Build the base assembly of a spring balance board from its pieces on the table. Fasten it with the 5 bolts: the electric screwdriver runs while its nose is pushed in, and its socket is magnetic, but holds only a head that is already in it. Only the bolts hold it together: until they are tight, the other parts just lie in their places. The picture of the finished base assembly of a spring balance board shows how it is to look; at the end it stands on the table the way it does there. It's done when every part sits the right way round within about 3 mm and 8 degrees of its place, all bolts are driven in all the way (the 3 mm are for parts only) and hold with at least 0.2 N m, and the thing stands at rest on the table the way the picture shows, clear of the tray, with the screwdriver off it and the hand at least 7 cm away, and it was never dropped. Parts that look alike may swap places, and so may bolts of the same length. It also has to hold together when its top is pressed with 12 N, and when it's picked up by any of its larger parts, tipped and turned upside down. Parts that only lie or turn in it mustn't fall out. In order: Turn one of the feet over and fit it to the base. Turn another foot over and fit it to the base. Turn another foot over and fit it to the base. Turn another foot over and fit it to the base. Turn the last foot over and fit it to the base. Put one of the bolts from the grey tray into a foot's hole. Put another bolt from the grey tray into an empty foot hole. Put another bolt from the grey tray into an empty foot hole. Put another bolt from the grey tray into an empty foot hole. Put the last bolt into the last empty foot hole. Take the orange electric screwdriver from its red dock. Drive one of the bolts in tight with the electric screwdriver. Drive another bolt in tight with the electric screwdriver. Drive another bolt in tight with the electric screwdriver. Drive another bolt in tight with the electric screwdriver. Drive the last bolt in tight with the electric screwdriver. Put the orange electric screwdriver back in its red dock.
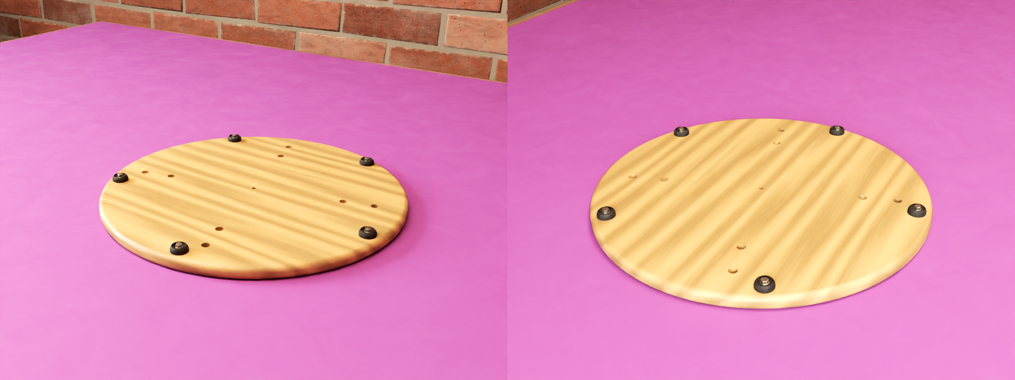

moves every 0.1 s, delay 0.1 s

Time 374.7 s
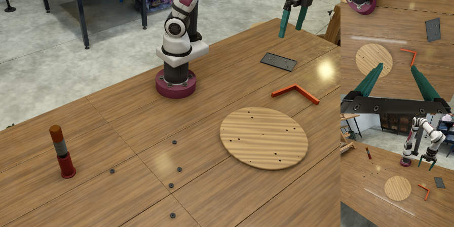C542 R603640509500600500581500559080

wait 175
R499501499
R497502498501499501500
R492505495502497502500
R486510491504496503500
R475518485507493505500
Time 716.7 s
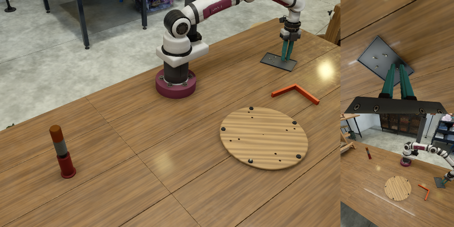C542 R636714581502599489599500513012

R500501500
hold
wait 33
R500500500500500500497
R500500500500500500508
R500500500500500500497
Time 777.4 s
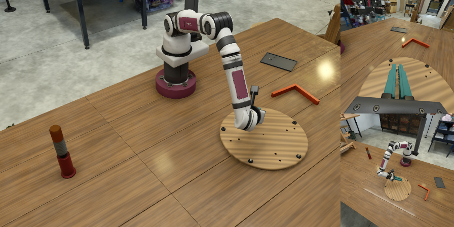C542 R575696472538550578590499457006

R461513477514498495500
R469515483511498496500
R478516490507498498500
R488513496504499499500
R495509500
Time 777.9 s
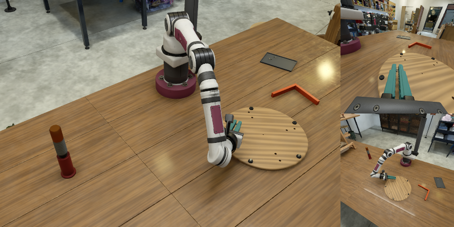C542 R558703463540531587591499459006

hold
hold
hold
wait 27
R499500500
R497500500
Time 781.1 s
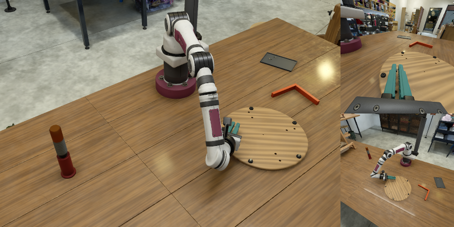C542 R558705463539530587591500459006

R494501501
R486501504
R480502505
R481503505
R485504504
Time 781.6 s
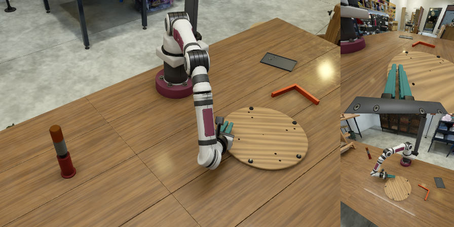C542 R551705465540530587591499458006

R492505502
R497505500
hold
hold
hold
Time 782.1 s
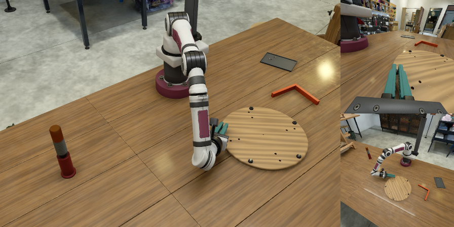C542 R548707466539530587591500459006

hold
hold
hold
hold
hold
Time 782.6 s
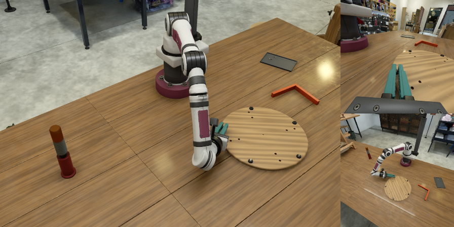C542 R548707466539530587591500459006

hold
hold
hold
hold
hold
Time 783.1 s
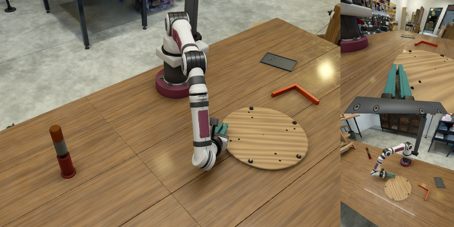C542 R548707466539530587591500459006

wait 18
R500501500
hold
R501502501
R500503501
hold
R500502500
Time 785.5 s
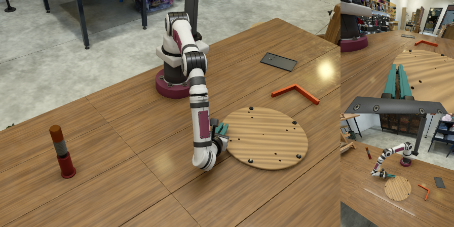C542 R549708466539530587591500459006

hold
hold
hold
hold
hold
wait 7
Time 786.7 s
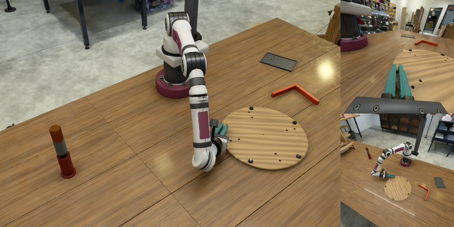C542 R548709466539530587591500459006

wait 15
R500501500500500500508
hold
hold
R500500500
hold
hold
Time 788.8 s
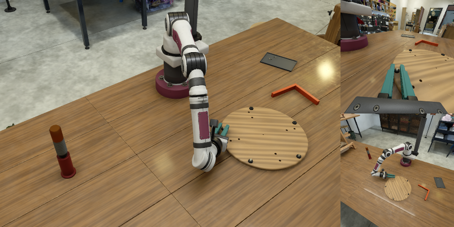C542 R548709466539530587591500459014

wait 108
R500498500
R501495502499499500500
R503491505498498501500
R506487511497495502500
R512484521494491502500
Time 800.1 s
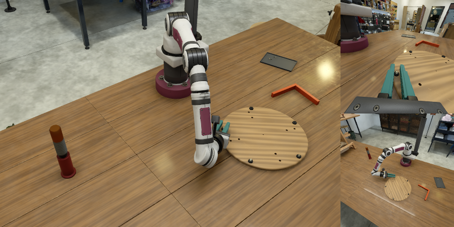C542 R549706467537532587592500461014

R516485529491488503500
R518487533489486503500
R519489535489486503500
R519491537488485502500
R519493538488485501500
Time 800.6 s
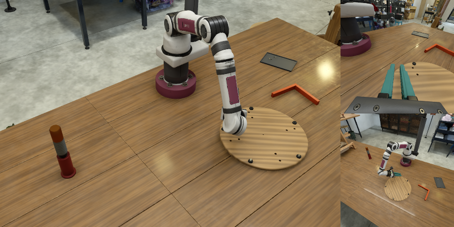C542 R559699484515549586598500483014

R519494537488485501500
R520495537488485500500
R520497537489485499500
R520497538489486499512
R519496538489486498500
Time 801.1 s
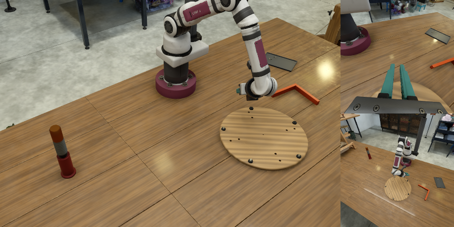C542 R569697504492568573599500511014

R520496538489486497500
R521497537489485496500
R522498537489485495500
R521499536489486495500
R520500536490486494500
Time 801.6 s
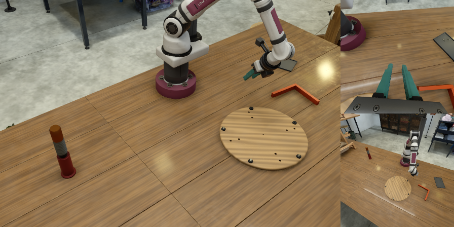C542 R580696523479583552593500537026

R520501537490486494500
R521502537490486493500
R521502537491486492500
R521503537492486492500
R521504538492485491500
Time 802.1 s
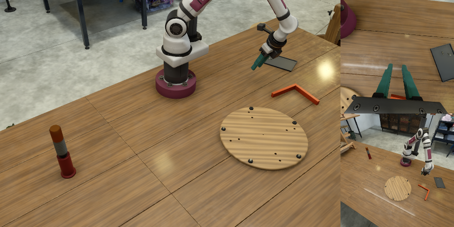C542 R591697542477593529579500561026

R521505538492485491500
R520505539493486491500
R520506540493486490500
R521506539493485489500
R521507538494485489500
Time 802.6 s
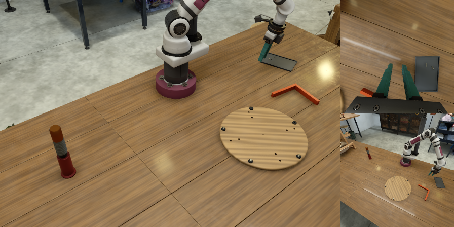C542 R602699562487599509560501580026

R521510538495485489500
R520513537496485489500
R519516536496486488500
R516517531497488490500
R511515520499492493500
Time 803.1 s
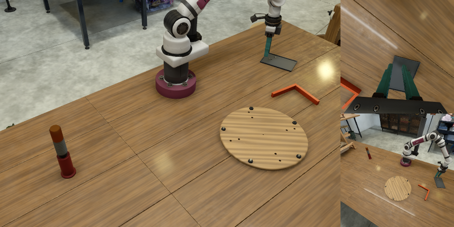C542 R613706581505600497537501593026

R506512510500496496500
R503507504
R501504501
hold
hold
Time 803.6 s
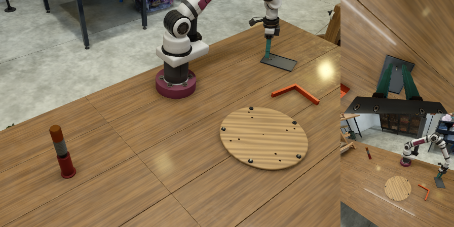C542 R615710585510599497532500595026

R500500500
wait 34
R500500500500500500486
hold
R501501499
R502501499
R503502499
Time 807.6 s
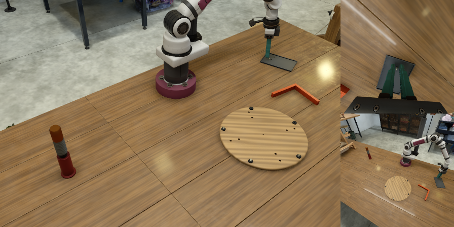C542 R615711585510599497532500595012

R503503499
R502504499
R501504499
R501505500
R501505500
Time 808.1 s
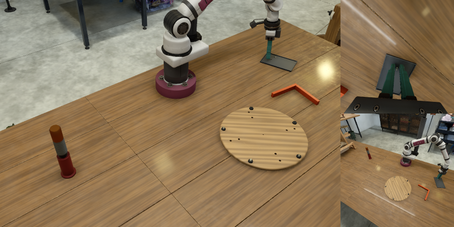C542 R616713584510599497532500595012

R500504501
R500503500
R500503500
hold
R499501500
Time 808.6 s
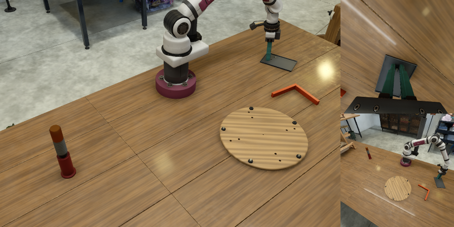C542 R616715584510599497532500595012

hold
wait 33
R500500500500500500497
hold
hold
R500500500500500500497
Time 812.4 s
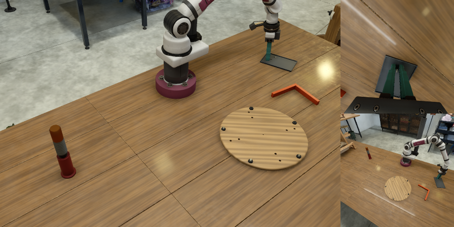C542 R616715584510599497532500595008

hold
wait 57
R500499500
R500498500
R500493498500499501500
R499487494501497502500
